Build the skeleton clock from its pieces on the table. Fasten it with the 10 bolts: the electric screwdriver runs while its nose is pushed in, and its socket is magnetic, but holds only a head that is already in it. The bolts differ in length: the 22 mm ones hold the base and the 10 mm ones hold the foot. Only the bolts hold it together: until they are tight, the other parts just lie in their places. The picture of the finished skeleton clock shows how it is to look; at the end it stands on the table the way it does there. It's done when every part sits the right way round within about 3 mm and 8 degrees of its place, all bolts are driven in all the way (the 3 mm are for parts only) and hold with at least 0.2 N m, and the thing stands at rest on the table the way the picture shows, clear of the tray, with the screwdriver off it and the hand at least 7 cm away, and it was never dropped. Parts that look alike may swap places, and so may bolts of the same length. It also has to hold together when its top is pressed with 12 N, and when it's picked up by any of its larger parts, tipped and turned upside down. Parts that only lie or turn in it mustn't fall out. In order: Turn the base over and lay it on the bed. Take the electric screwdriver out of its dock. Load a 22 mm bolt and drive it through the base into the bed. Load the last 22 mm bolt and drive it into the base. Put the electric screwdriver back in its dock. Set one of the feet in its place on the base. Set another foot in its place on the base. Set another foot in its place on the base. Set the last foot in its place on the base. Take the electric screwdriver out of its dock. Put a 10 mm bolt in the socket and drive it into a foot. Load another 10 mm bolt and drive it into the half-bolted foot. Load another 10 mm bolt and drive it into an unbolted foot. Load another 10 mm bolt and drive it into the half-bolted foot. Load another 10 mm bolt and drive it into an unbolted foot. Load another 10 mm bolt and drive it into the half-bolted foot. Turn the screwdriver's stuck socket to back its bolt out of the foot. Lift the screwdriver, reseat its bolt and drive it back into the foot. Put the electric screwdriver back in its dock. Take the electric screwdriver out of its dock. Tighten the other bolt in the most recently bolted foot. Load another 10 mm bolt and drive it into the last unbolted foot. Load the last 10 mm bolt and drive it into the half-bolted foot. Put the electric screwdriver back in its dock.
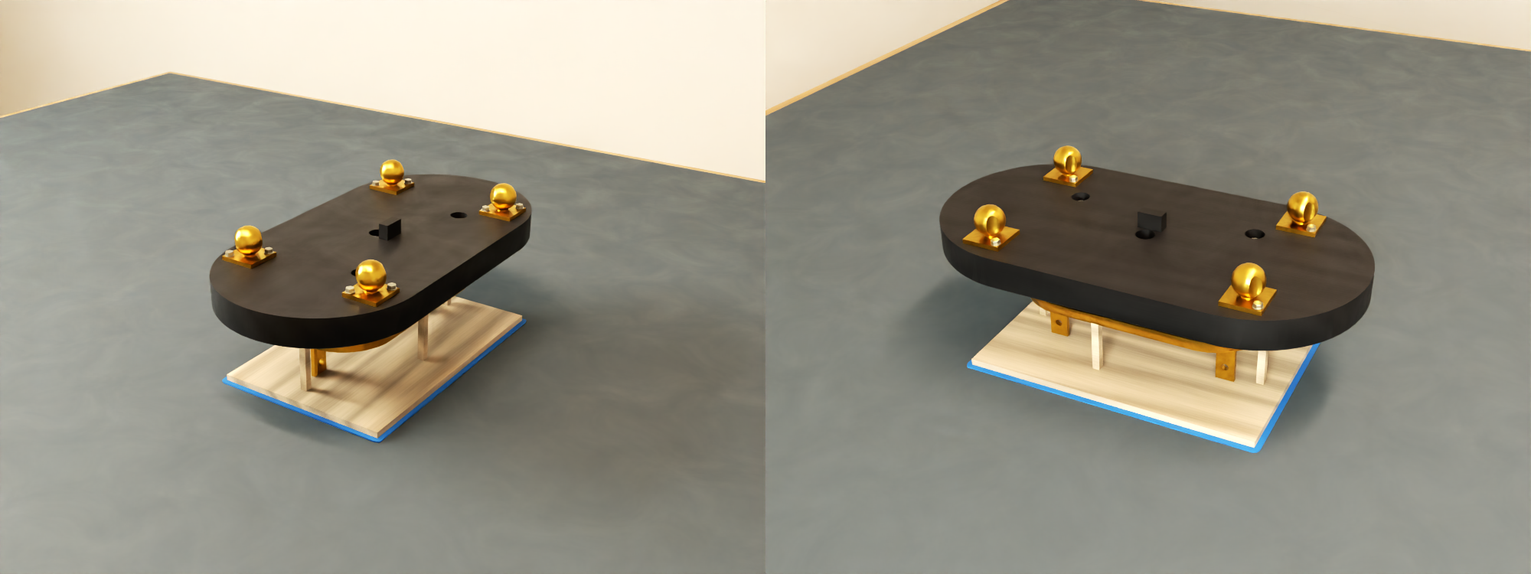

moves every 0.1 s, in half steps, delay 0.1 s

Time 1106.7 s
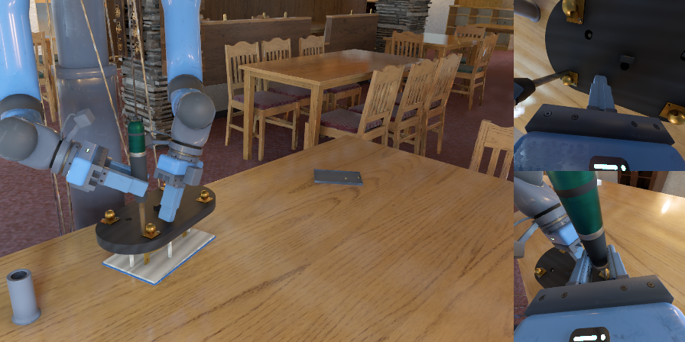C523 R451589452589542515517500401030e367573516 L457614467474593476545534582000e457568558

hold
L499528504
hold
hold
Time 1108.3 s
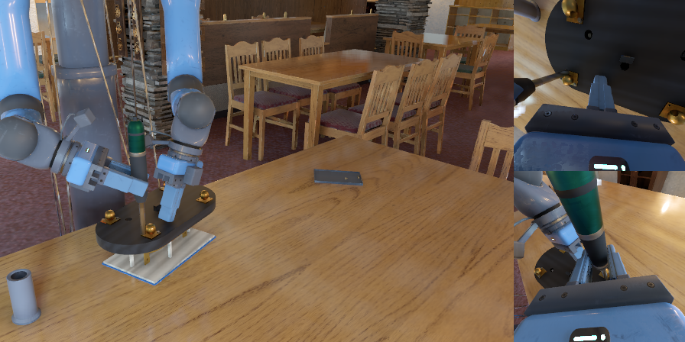C523 R451589452589542515517500401030e367573516 L457614467474593475545534582000e457569559

hold
hold
hold
hold
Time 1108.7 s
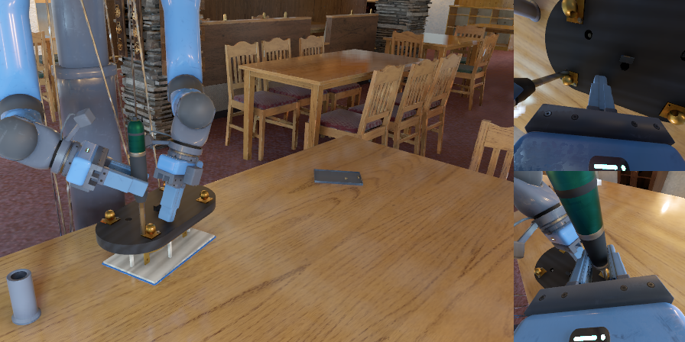C523 R451589452589542515517500401030e367573516 L457614467474593475545534582000e457569559

hold
hold
hold
hold
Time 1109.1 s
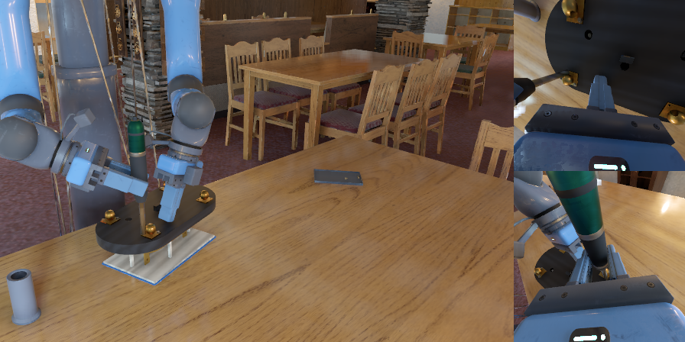C523 R451589452589542515517500401030e367573516 L457614467474593475545534582000e457569559

hold
hold
hold
hold
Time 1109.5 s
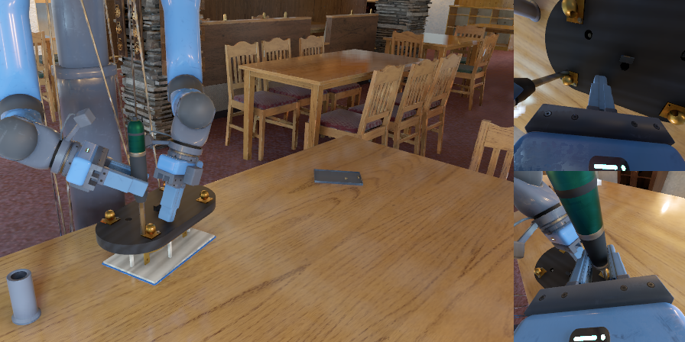C523 R451589452589542515517500401030e367573516 L457614467474593475545534582000e457569559

hold
hold
hold
hold
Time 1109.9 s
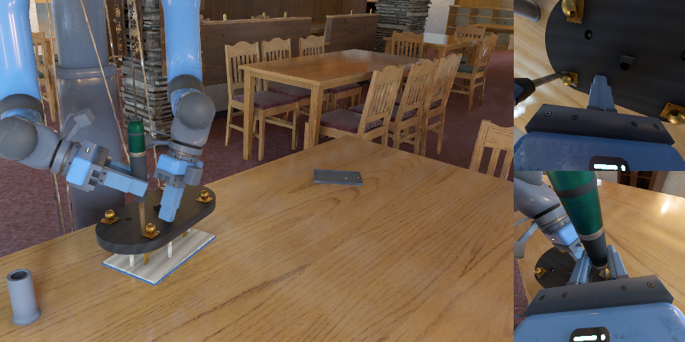C523 R451589452589542515517500401030e367573516 L457614467474593475545534582000e457569559

hold
hold
hold
hold
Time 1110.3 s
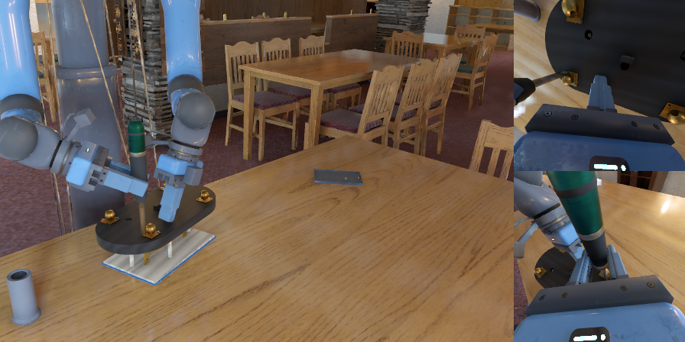C523 R451589452589542515517500401030e367573516 L457614467474593475545534582000e457569559

hold
hold
hold
hold
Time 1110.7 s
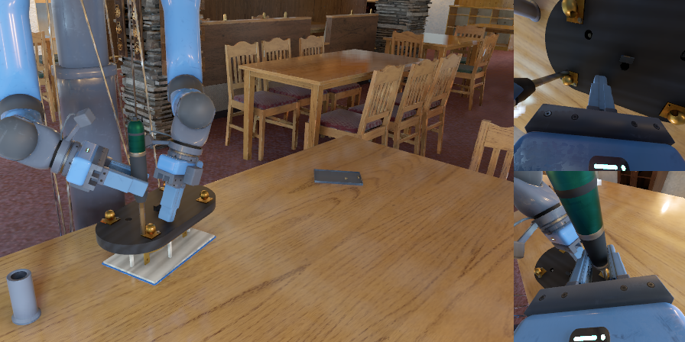C523 R451589452589542515517500401030e367573516 L457614467474593475545534582000e457569559

hold
hold
hold
hold
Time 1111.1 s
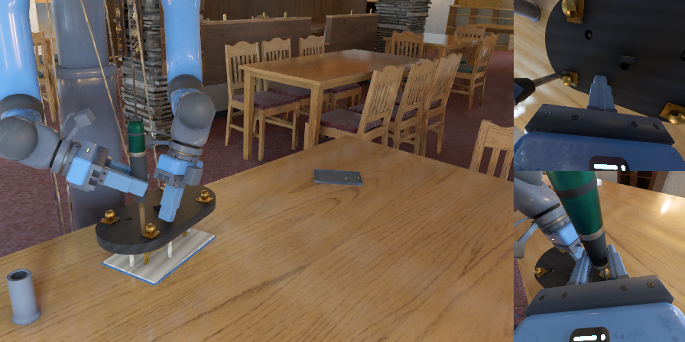C523 R451589452589542515517500401030e367573516 L457614467474593475545534582000e457569559

hold
hold
hold
hold
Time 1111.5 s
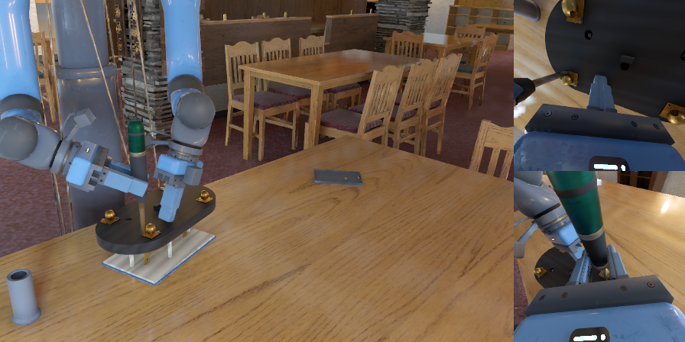C523 R451589452589542515517500401030e367573516 L457614467474593475545534582000e457569559

hold
hold
hold
hold
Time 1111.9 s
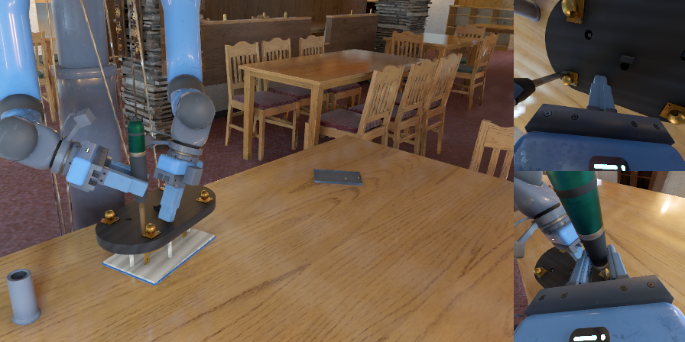C523 R451589452589542515517500401030e367573516 L457614467474593475545534582000e457569559

hold
hold
hold
hold
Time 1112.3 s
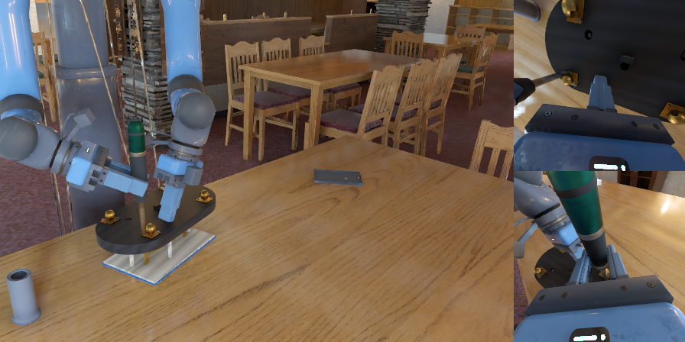C523 R451589452589542515517500401030e367573516 L457614467474593475545534582000e457569559

hold
hold
hold
hold
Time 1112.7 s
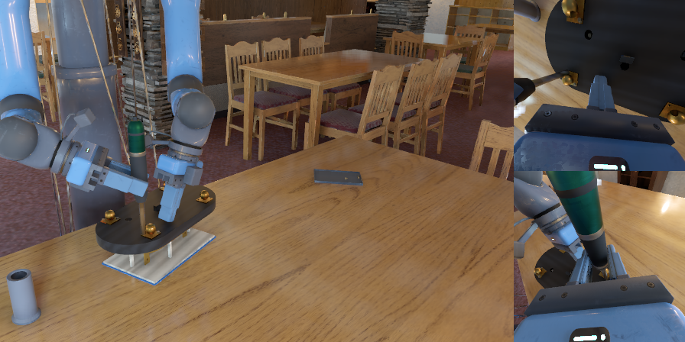C523 R451589452589542515517500401030e367573516 L457614467474593475545534582000e457569559

hold
hold
hold
hold
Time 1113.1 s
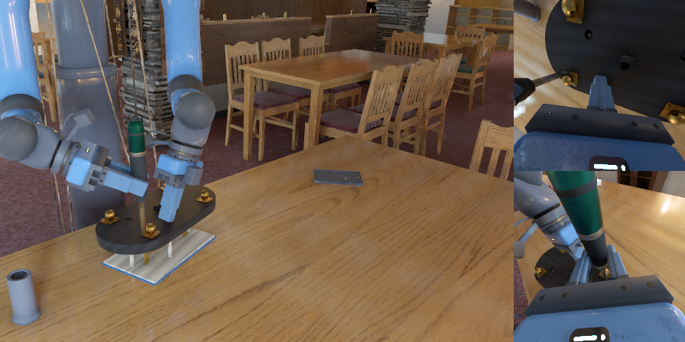C523 R451589452589542515517500401030e367573516 L457614467474593475545534582000e457569559

hold
hold
hold
hold
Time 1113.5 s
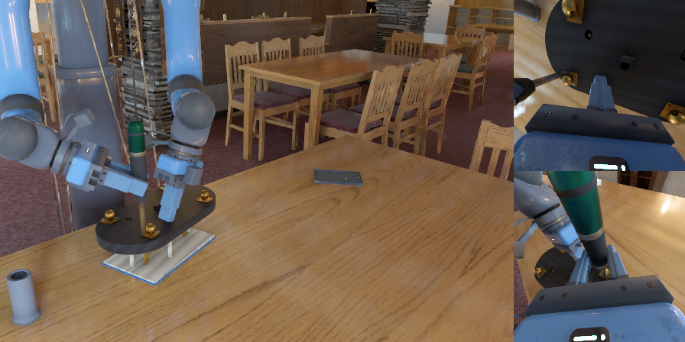C523 R451589452589542515517500401030e367573516 L457614467474593475545534582000e457569559

hold
hold
hold
hold
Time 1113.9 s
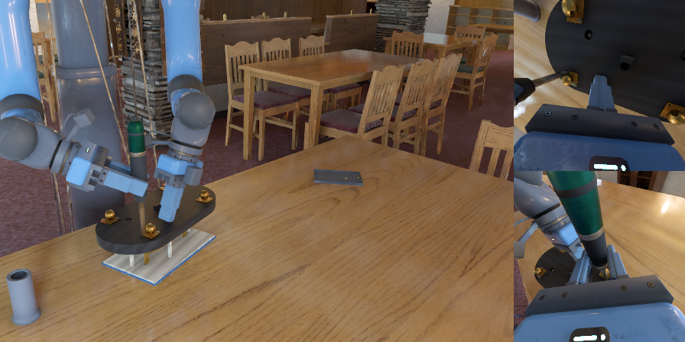C523 R451589452589542515517500401030e367573516 L457614467474593475545534582000e457569559

hold
hold
R500496500504498499500
R499494496508498499500
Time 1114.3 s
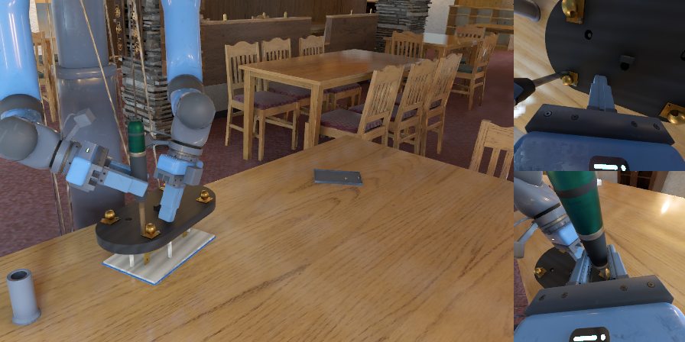C523 R451588452589542515517500401030e367573516 L457614467474593475545534582000e457569559

R499492492512498498500
R498490490514498498500
R496488488516500496500
R496488488515500494500
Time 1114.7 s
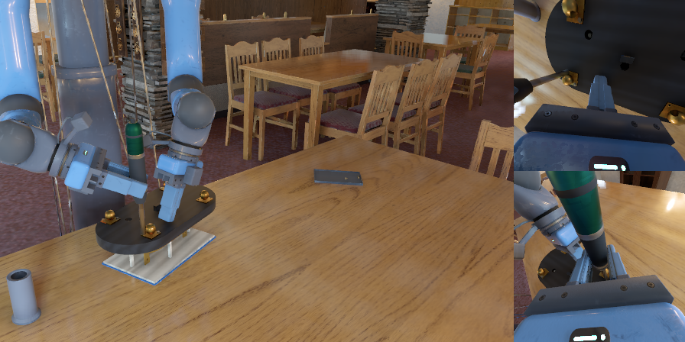C523 R451588451589541519518506402030e368573514 L457614467474593475545534582000e457569559

R492488489515500490500
R488486490514502486500
R484486488514504484500
R480488487513504482500 L501530504
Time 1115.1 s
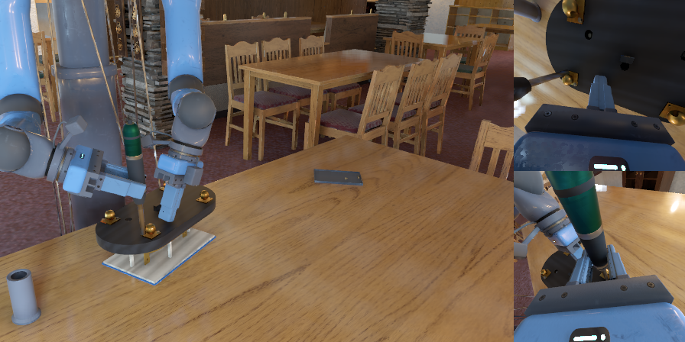C523 R451588450591536520519509402030e369573512 L457614467473593475545535582000e457569559

R480488489511502482500
R476490489509502482500
R477492493504502485500
R475492498500502486500
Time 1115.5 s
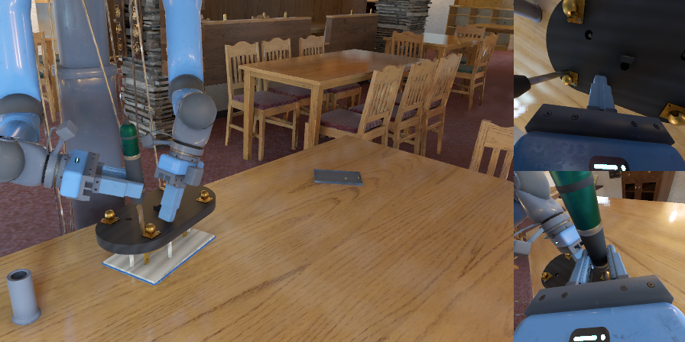C523 R450588450594527520519508402030e368573513 L457614467473593475545536582000e457569559

R474494500498502488500
R472494502496502488500
R473494506495500491500
R473496508493500493500
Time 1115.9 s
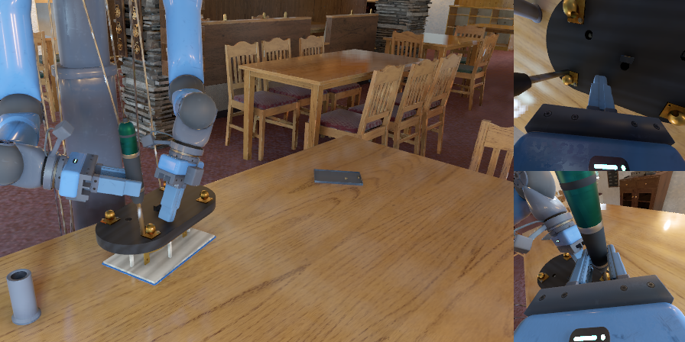C523 R449588451596523517517502402030e367573516 L457614467472593475545535582000e457569558

R475494508491500495500
R476494512488500498500
R477494510488498500500 L501528504
R481494511489498506500
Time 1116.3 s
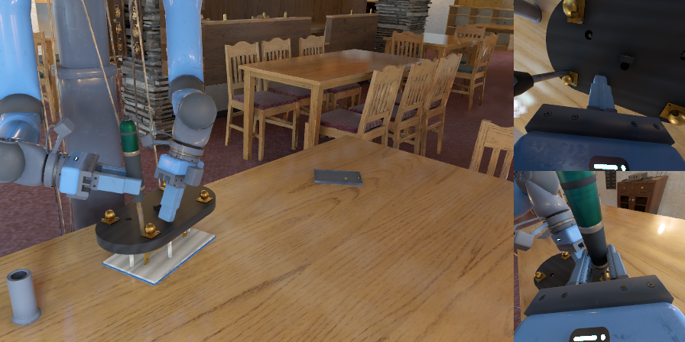C523 R449588453596523515516497401030e365574519 L457614467472593476545535582000e457569558

R485496506491498509500
R488494504494498513500
R492494501496496515500
R492496503496496515500 L498528502
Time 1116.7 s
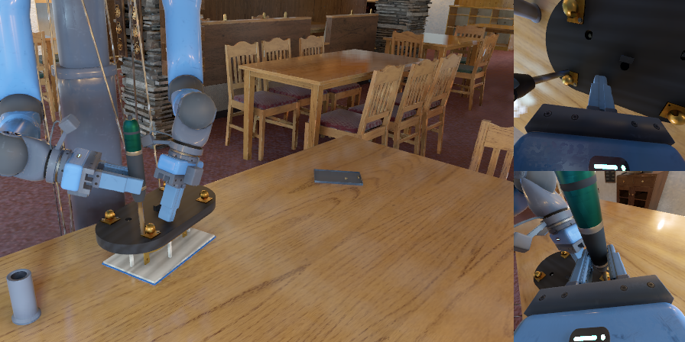C523 R450588453595528514516497401030e366574519 L457614467473593476545535582000e457569558

R492496501498498514500
R498494500498500516500
R502494502499498518500
R503494504498498516500
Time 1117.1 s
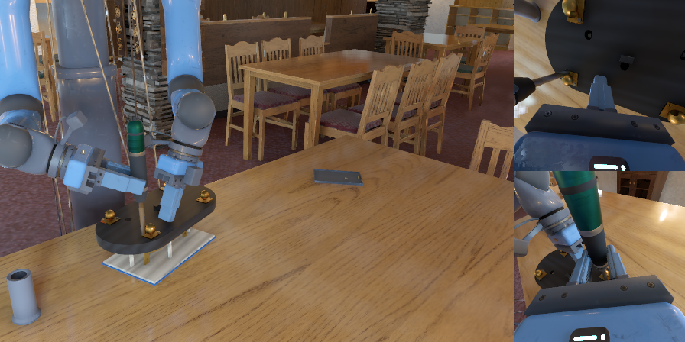C523 R451588452592536515516500401029e366574518 L457614467474593476545534582000e457569558

R501496504498498510500
hold
hold
hold
